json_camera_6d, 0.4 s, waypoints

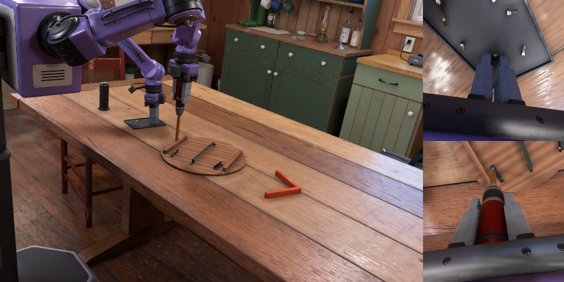R -104 -146 1428, -12 92 38, 75 33 -58, 31. L -236 -84 1751, -2 93 37, 18 -36 91, 10. Base. Camera 639, 12 -92 -38
{"right": {"position": [-0.104, -0.146, 1.428], "rotation": [0.656, -0.217, 0.723, 0.745, 0.334, -0.577], "gripper": 0.031}, "left": {"position": [-0.236, -0.084, 1.751], "rotation": [-0.983, -0.082, 0.165, 0.184, -0.360, 0.915], "gripper": 0.010}, "base": [0.000, 0.000, 0.000]}

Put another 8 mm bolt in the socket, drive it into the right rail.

{"right": {"position": [-0.104, -0.147, 1.428], "rotation": [0.656, -0.217, 0.723, 0.745, 0.334, -0.577], "gripper": 0.000}, "left": {"position": [-0.236, -0.084, 1.751], "rotation": [-0.983, -0.082, 0.166, 0.184, -0.360, 0.914], "gripper": 0.001}, "base": [0.000, 0.000, 0.000]}
